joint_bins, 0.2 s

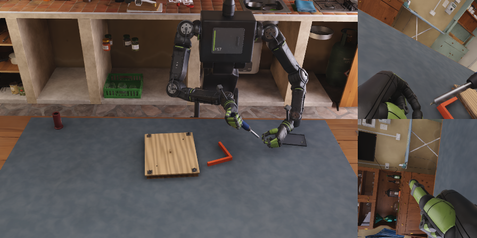R joints 29 12 -62 96 126 55 22, 559 41 266, 71 62 33, 70 -59 -40, 0, tips 65 95 80, 23 40 64, 5 41 70, -11 39 71, -29 44 70. L joints 8 39 -29 82 128 -31 -18, 476 161 73, 4 -94 -33, -100 -4 2, 0, tips 17 -40 106, 19 -52 108, 6 -43 71, -10 -40 64, -21 -39 57. Torso joints 473. Base. Camera 1916 -252 1201, -82 0 -57, 0 100 1

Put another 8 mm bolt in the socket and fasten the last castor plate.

135 139 132 133 141 124 114 0 128 128 128 128 128 128 128 128 128 128 128 128 128 128 128 128 128 128 128 128 128 128 0 128 128 128 128 128 128 128 128 128 128 128 128 128 128 128 128 128 128 128
